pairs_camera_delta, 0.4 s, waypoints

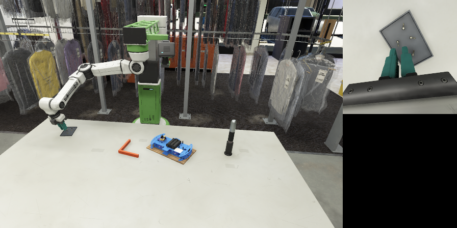R -740 95 1452, 8 71 70, 95 16 -26, 12. Base. Camera 810, 2 -89 -46

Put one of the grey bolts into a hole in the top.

position x=+7 y=+1 z=+37 rotation rx=-0.1 ry=+0.7 rz=+0.5 | base forward=+0 left=+0 turn_left=+0.0
